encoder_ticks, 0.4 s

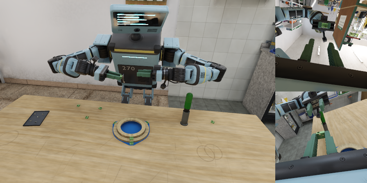R joints 99 56 -66 121 -45 35 -47, 437 -53 291, -1 98 -19, 100 -1 -9, 20. L joints 102 59 -71 121 157 -33 106, 433 64 320, -3 -100 -4, 100 -3 4, 34. Torso joints 368. Base. Camera 1271 146 656, -88 -9 -47, -12 99 2
3170,2684,1298,3429,1537,2451,1511,20,3214,2717,1239,3424,3839,1672,3257,34,368,0,0,2048

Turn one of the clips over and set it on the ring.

3107,2604,1338,3444,1541,2342,1441,0,3164,2662,1279,3426,3771,1712,3328,34,370,0,0,2048
